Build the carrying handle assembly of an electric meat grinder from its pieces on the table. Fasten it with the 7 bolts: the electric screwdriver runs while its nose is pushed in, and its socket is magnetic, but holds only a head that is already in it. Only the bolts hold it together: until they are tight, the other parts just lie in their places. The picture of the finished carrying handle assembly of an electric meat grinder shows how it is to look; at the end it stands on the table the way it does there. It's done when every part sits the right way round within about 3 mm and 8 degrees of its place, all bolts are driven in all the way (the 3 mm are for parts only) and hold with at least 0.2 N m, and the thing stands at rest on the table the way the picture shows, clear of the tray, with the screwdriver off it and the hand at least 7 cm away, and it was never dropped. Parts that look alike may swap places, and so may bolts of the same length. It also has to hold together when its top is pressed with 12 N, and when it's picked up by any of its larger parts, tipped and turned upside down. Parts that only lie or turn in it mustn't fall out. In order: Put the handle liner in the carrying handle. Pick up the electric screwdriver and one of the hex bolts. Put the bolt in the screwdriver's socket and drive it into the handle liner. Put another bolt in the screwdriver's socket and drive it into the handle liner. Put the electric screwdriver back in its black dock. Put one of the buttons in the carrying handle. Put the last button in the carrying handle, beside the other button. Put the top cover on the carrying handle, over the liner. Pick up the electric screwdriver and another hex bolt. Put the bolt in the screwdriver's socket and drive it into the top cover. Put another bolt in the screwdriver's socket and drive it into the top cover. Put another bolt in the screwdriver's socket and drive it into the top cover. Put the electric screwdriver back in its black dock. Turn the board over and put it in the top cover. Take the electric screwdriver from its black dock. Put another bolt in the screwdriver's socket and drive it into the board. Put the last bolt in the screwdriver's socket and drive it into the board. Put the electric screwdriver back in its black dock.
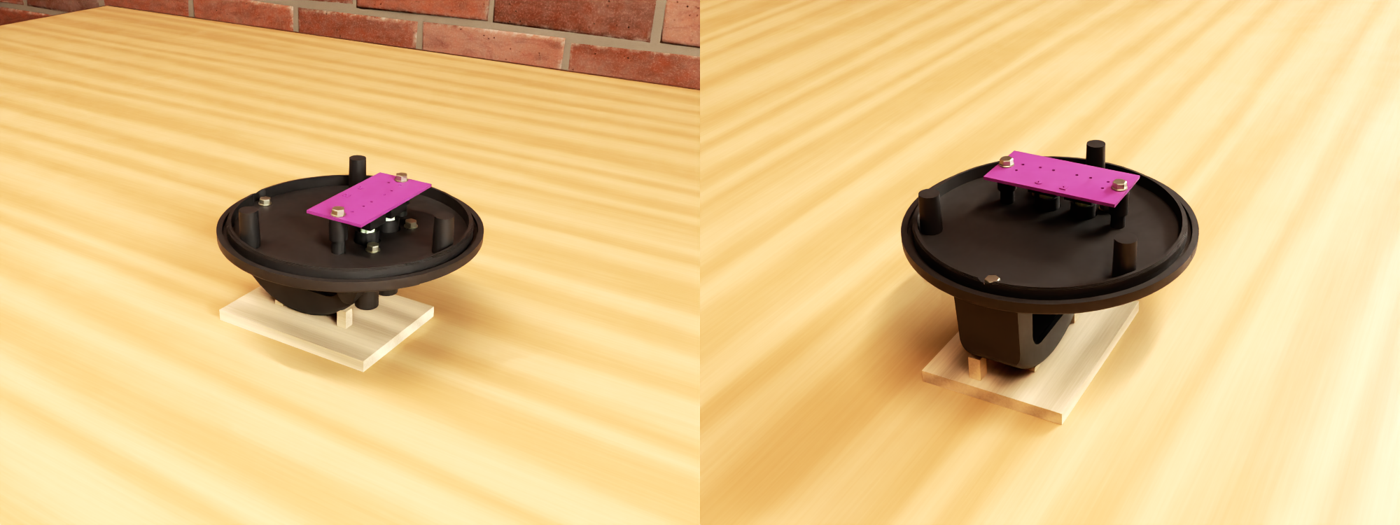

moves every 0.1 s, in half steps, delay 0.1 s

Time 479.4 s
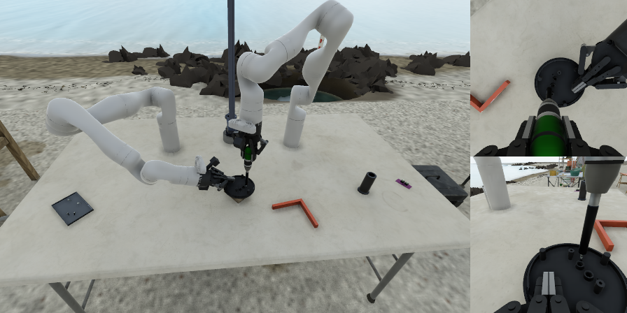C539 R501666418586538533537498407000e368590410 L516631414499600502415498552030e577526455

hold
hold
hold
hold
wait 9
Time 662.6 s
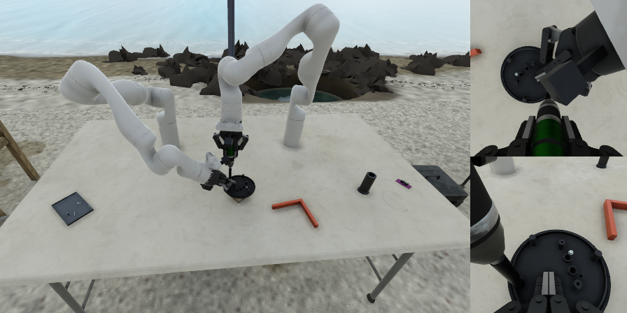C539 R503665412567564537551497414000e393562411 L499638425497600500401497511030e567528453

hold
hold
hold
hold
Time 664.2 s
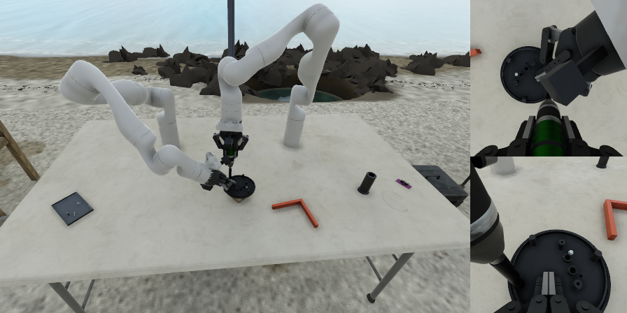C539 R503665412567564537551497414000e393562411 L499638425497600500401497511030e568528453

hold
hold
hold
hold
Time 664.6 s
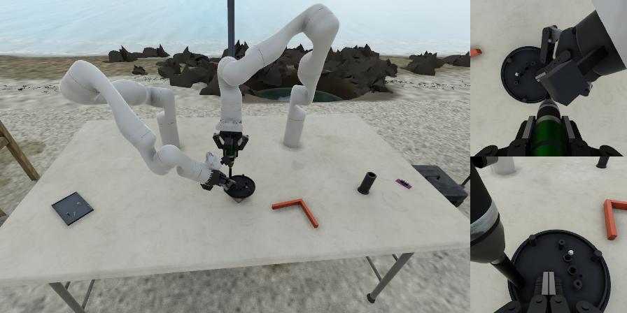C539 R503665412567564537551497414000e393562411 L499638425497600500401497512030e567528453

hold
hold
hold
hold
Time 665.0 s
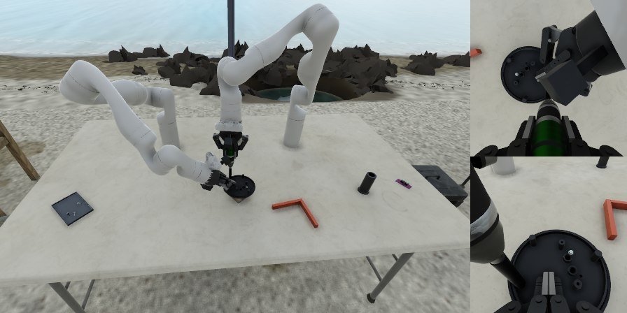C539 R503665412567564537551497414000e393562411 L499638425497600500401497512030e567528453

hold
hold
hold
hold
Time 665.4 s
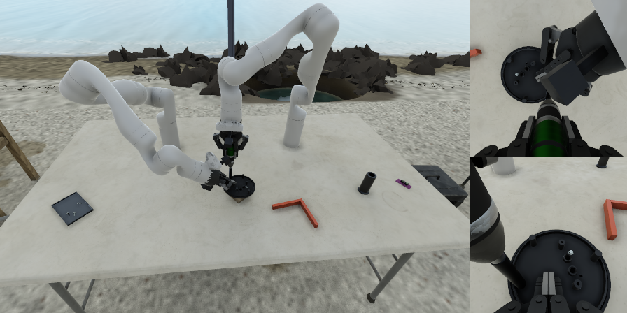C539 R503665412567564537551497414000e393562411 L499638425497600500401497512030e567528453

hold
hold
hold
hold
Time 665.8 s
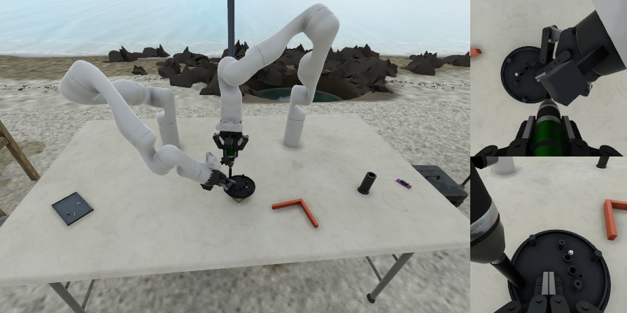C539 R503665412567564537551497414000e393562411 L499638425497600500401497512030e567528453

hold
hold
hold
hold
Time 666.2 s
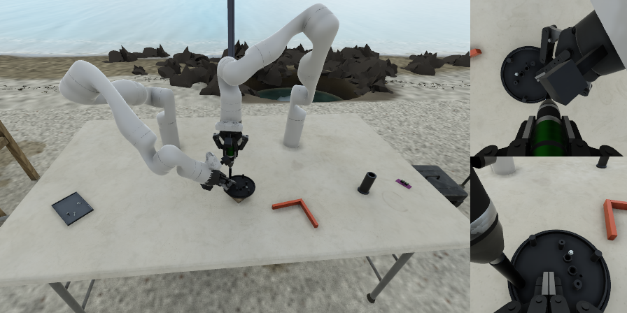C539 R503665412567564537551497414000e393562411 L499638425496600500401496512030e568528453

hold
hold
hold
hold
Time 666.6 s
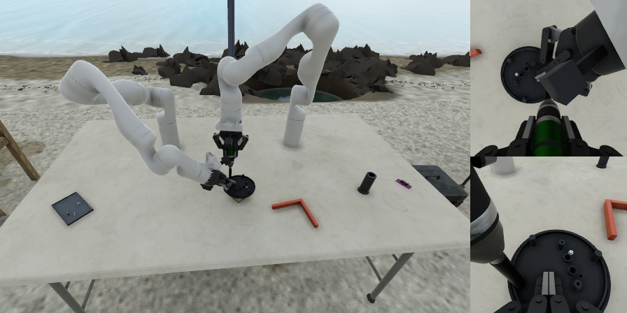C539 R503665412567564537551497414000e393562411 L499638425497600500401497512030e567528453

hold
hold
hold
hold
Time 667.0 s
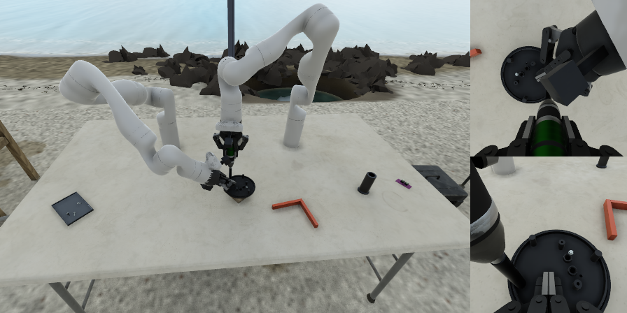C539 R503665412567564537551497414000e393562411 L499638425497600500401497512030e567528453

hold
hold
hold
hold
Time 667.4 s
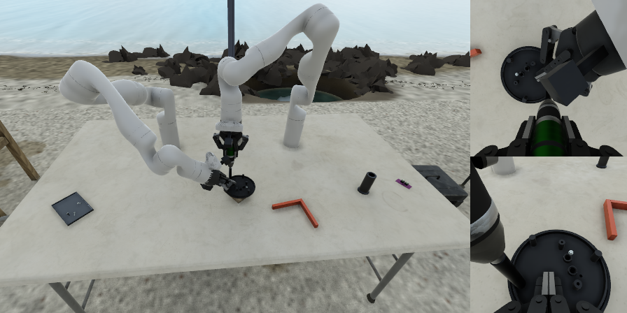C539 R503665412567564537551497414000e393562411 L499638425497600500401497512030e567528453

hold
L504508500
L504496500
L504480500
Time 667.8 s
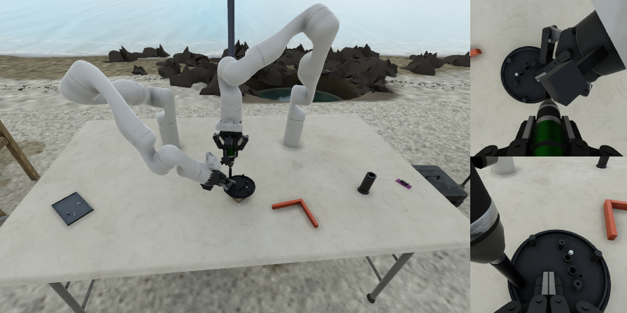C539 R503665412567564537551497414000e393562411 L499638425497600500401497512030e568528454

L504478500
L498480498
L500490500
hold
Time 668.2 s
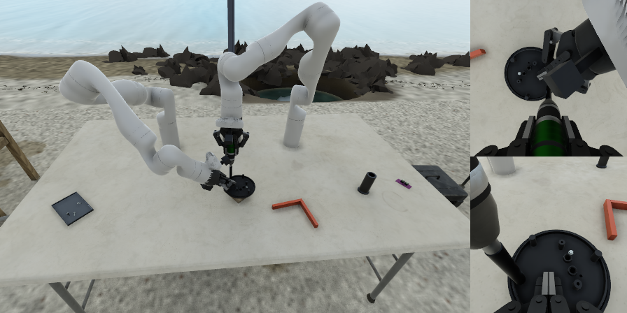C539 R503665412567564537551497414000e393562411 L500634425498600500401498511030e568527454

hold
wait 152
L500500500
L500500500502500500500
L500504500506500500500
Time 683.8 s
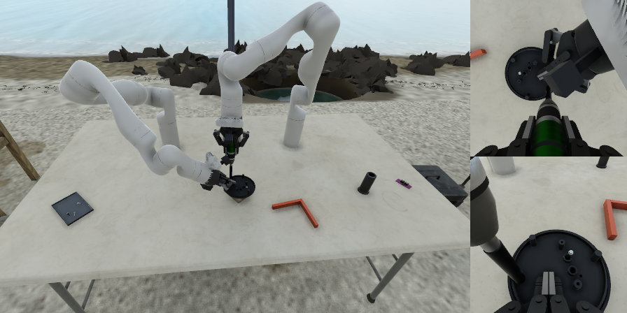C539 R503665412567564537551497414000e393562411 L500634425498600500401498511030e568527455

L500504500508500499500
L500504500508500499500
L498502500506500498500
hold
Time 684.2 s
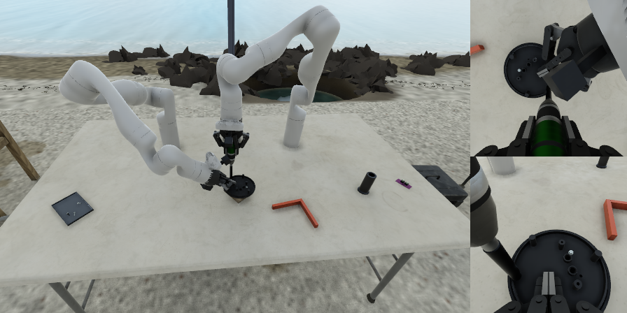C539 R503665412567564537551497414000e393562411 L500635425498600506401497511030e567529452

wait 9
L500500500
hold
hold
hold
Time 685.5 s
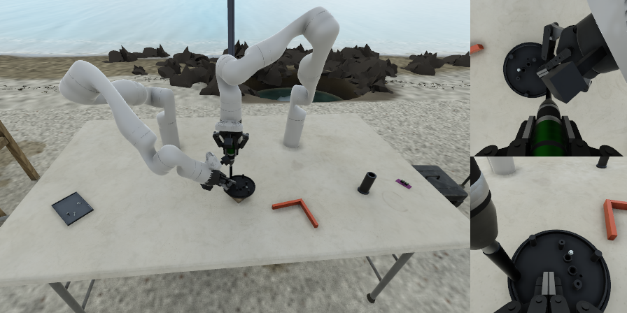C539 R503665412567564537551497414000e393562411 L500635425498600507401498511030e567530451

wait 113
L500500502
L500502502
L500504502
hold
L500502500
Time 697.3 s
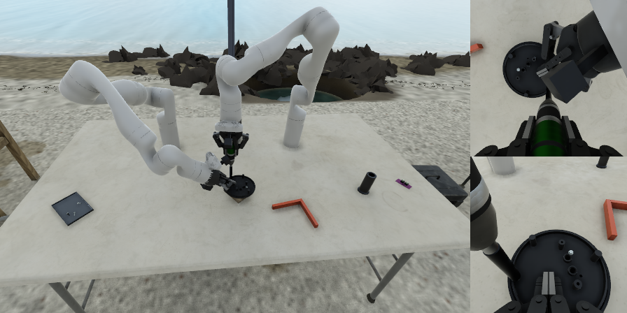C539 R503665412567564537551497414000e393562411 L500636425498600506401498511030e567530451

hold
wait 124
L500500500
L500502500
L500504500
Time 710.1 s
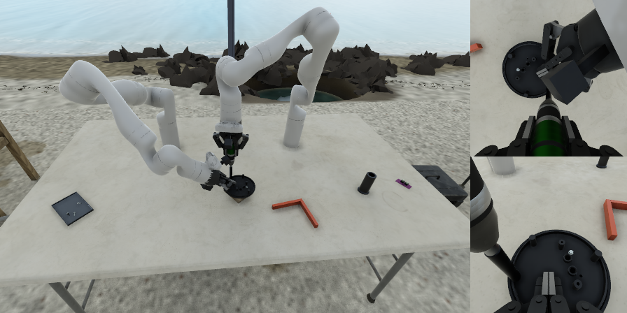C539 R503665412567564537551497414000e393562411 L500636425498600506401498511030e567530451

L500506500
L500506500
L500508500
L502510500
hold
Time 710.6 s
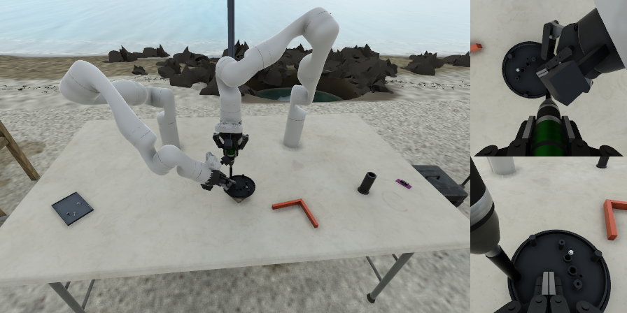C539 R503665412567564537551497414000e393562411 L499637425499600506401498511030e567530450

L502510500
hold
L500510500
hold
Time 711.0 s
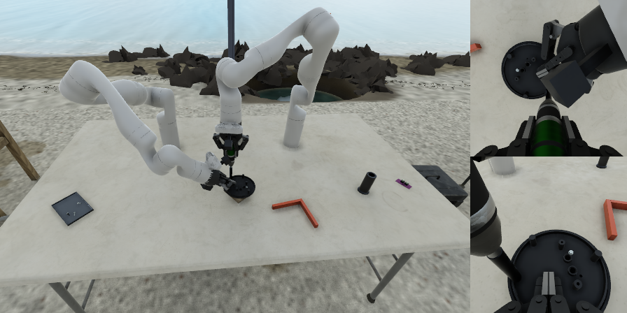C539 R503665412567564537551497414000e393562411 L500637425498600506401498511030e567530450

L500510500
hold
hold
hold
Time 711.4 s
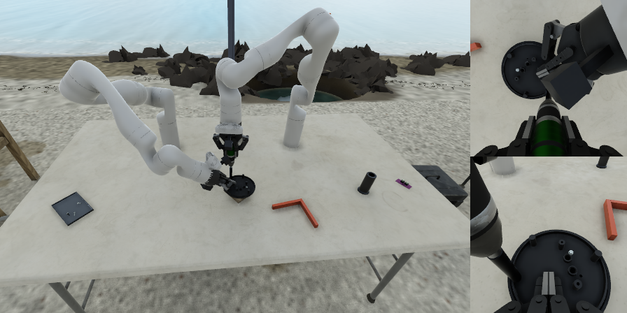C539 R503665412567564537551497414000e393562411 L499638425498600507401498511030e567531450

hold
hold
hold
hold
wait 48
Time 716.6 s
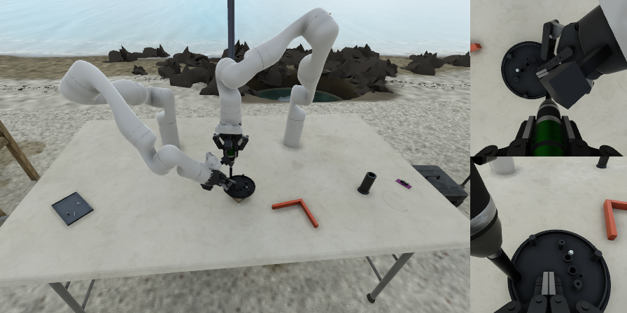C539 R503665412567564537551497414000e393562411 L499638425499600507401498511030e566531450

hold
hold
hold
hold
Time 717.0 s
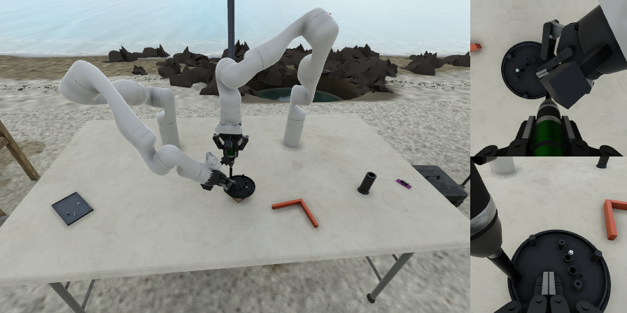C539 R503665412567564537551497414000e393562411 L499638425499600506401498511030e566531450

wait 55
L502506500
L502502500
L500492500
L500476500
R498510502 L500460500
